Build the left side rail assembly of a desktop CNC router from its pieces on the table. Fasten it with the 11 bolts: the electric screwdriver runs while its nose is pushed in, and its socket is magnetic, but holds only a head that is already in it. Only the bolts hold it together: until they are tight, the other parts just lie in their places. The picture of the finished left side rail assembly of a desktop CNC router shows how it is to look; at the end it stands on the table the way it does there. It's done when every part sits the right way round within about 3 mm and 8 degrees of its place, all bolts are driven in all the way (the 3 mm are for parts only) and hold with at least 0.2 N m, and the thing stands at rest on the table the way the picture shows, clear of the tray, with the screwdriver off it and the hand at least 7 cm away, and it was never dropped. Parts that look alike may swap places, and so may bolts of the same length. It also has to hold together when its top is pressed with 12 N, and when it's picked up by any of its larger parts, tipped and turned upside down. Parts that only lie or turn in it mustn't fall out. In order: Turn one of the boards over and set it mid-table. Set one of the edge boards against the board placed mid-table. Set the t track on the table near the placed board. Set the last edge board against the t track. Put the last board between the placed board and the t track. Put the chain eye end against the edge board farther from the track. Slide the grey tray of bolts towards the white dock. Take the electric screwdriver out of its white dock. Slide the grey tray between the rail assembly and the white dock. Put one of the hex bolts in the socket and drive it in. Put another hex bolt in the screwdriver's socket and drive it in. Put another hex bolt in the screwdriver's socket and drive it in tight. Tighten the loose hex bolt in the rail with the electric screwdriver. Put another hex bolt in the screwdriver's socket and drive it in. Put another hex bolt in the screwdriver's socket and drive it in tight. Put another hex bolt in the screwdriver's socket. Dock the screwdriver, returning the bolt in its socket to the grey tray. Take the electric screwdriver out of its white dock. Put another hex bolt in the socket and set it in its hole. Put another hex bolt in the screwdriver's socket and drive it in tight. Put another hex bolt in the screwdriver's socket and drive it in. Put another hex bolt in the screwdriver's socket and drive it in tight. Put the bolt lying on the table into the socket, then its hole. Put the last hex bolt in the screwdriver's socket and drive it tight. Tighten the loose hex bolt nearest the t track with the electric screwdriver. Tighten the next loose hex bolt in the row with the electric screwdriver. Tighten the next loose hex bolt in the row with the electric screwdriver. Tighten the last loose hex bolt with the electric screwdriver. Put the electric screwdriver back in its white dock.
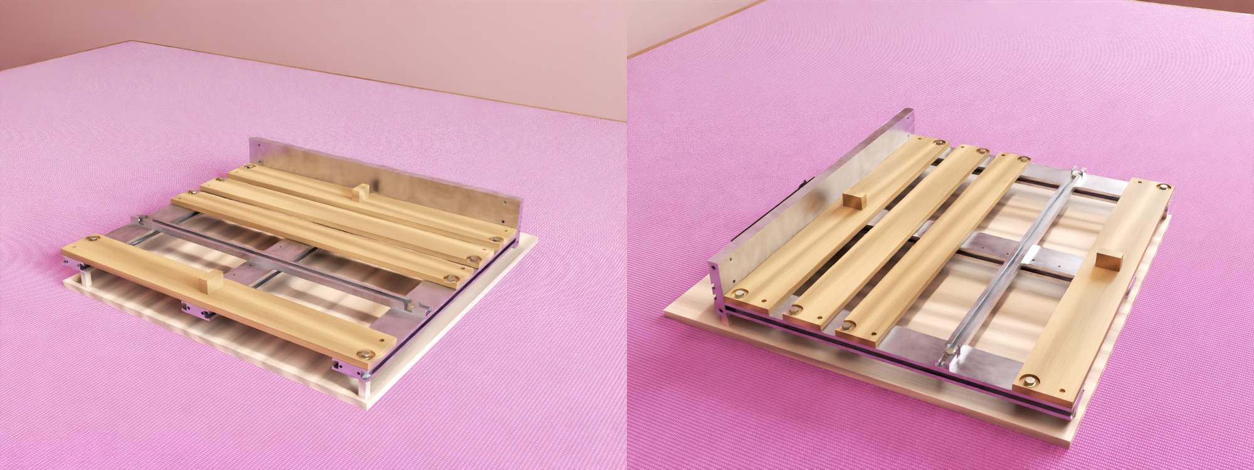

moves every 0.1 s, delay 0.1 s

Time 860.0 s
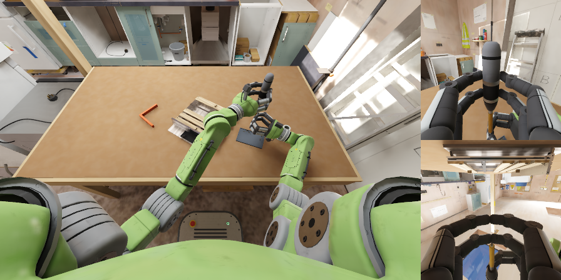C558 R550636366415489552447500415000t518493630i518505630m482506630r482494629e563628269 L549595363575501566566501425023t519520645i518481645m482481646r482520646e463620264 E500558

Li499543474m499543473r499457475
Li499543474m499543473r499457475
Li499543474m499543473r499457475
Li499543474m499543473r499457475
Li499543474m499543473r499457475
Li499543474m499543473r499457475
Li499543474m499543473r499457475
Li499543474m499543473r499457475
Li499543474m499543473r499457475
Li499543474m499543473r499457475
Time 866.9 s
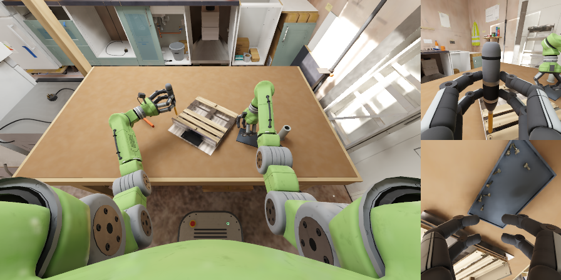C558 R544663368478597489522494403034t518475630i518525630m482525630r482475630e552611299 L448626392578499563563502422023t519520645i518481645m482481646r482520646e433625281 E500558

hold
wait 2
Lt500470484
L501499499
hold
hold
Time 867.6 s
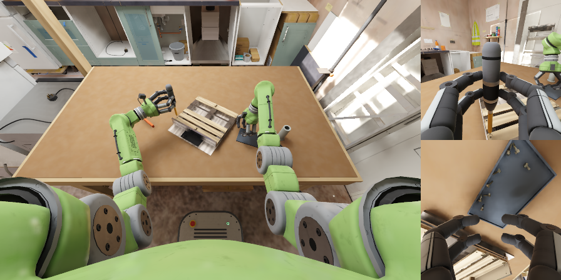C558 R544663368478597489522494403034t518475630i518525630m482525630r482475630e552611299 L448627392578499563563502422023t518520645i518481645m482481646r482520646e433625281 E500558

hold
hold
hold
hold
hold
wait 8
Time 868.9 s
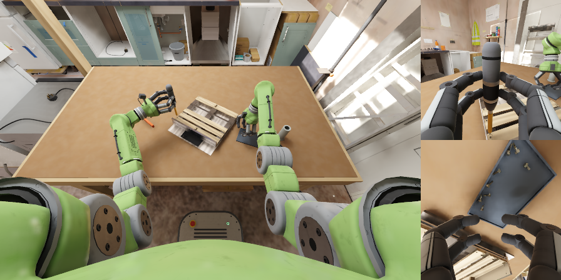C558 R544663368478597489522494403034t518475630i518525630m482525630r482475630e552611299 L448627392578499563563502422023t518520645i518481645m482481646r482520646e433625281 E500558

hold
hold
hold
hold
hold
Lr500457474
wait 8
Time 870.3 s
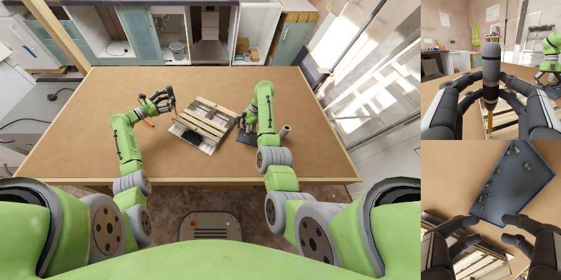C558 R544663368478597489522494403034t518475630i518525630m482525630r482475630e552611299 L448627392578499563563502422023t518520645i518481645m482481646r482520646e433625281 E500558

hold
hold
hold
hold
hold
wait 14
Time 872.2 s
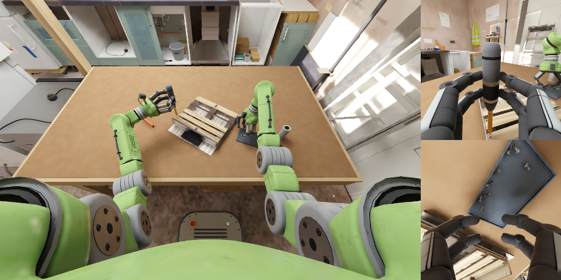C558 R544663368478597489522494403034t518475630i518525630m482525630r482475630e552611299 L448627392578499563563502422023t518520645i518481645m482481646r482520646e433625281 E500558

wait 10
Lm499543473
Lm499543473
Lm499543473
Lm499543473r499457474
Lm499543473r499457474
Li499543474m499543473r499457474
Li499543474m499543473r499457474
R501501499500499500500 L500499498i499543474m499543473r499457474
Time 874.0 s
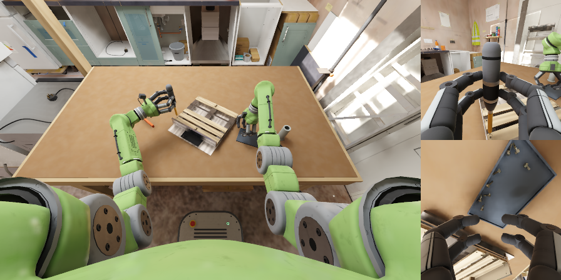C558 R544663368478597489522494403034t518475630i518525630m482525630r482475630e552611299 L448627392578499563563502422023t518520645i518481645m482481646r482520646e433625281 E500558

R501505498500495500500 L501501497i499543474m499543473r499457474
R501508498500493500500 L501503497i499543474m499543473r499457474
R500511498500493500500 L501504498i499543474m499543473r499457474
R500512498500495500500 L500504499i499543474m499543473r499457474
R500509498501497500500 L500503499i499543474m499543473r499457474
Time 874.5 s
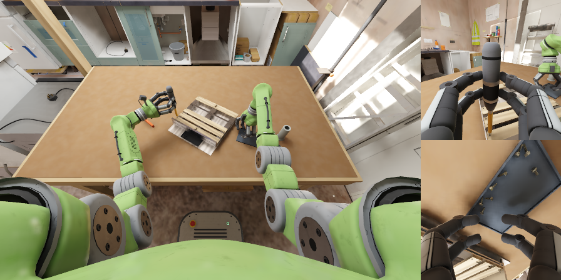C558 R544668367479597486531493405034t518475630i518525630m482525630r482475630e552612300 L448629391578499563563502422023t518520645i518481645m482481646r482520646e433625281 E500558

R500504499 L500502499i499543474m499543473r499457474
L500502499t501470484i499543474m499543473r499457474
L500502499i499543474m499543473r499457474
L500502499i499543474m499543473r499457474
Lt500470485i499543474m499543473r499457474
